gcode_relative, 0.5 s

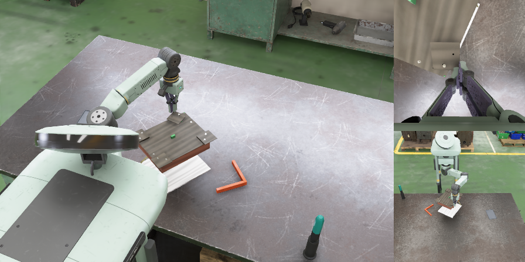R 819 105 214, -1 -3 -100, 13 99 -3, 0. Base. Camera -470 -560 1448, 67 29 -69, 39 -92 -1

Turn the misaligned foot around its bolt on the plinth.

G91 G1 X-0.1 Y0.3 Z-2.7 A0.0 B0.0 C0.0 S0.4
